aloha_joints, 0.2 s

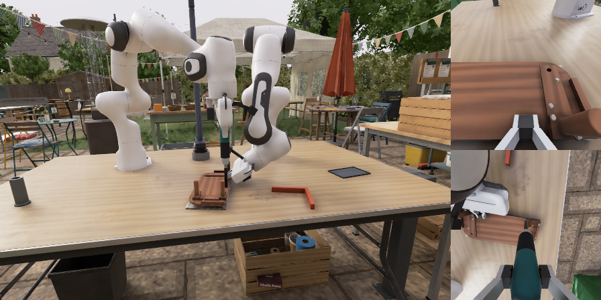R joints 31 23 11 101 -5 56 -43, 555 64 246, 0 1 -100, 100 -6 0, 31. L joints 11 28 9 142 88 54 13, 394 94 34, -21 -83 -52, -97 24 -1, 0. Camera 1301 -38 380, -96 13 -25, 14 99 -3
[0.196, 0.481, 0.166, 2.475, 1.534, 0.941, 0.225, 0.00, 0.532, 0.396, 0.195, 1.764, -0.079, 0.982, -0.753, 0.39]

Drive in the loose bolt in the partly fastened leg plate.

[0.199, 0.496, 0.166, 2.470, 1.539, 0.932, 0.218, 0.00, 0.531, 0.400, 0.194, 1.772, -0.080, 0.969, -0.755, 0.27]
